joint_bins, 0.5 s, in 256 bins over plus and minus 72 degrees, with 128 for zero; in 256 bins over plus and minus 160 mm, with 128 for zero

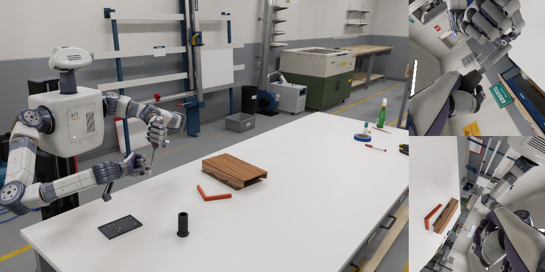R joints 47 38 -40 96 122 -62 -142, 564 -43 233, 58 78 -23, -80 60 0, 0, tips 18 41 105, 19 54 107, 6 44 66, -10 42 59, -22 41 53. L joints 74 29 -64 112 26 -50 -34, 636 -17 362, 99 -1 -16, 1 100 3, 0, tips 35 -64 103, 20 -38 68, 6 -36 68, -9 -30 66, -21 -29 65. Torso joints 631. Base. Camera 1391 -1005 815, -50 80 -33, 85 53 3

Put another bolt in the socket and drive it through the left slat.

129 128 126 128 128 130 128 0 128 128 128 128 128 128 128 128 128 128 128 128 128 128 128 128 128 128 128 128 128 128 0 128 128 128 128 128 128 127 128 128 128 128 128 128 128 128 129 128 128 128
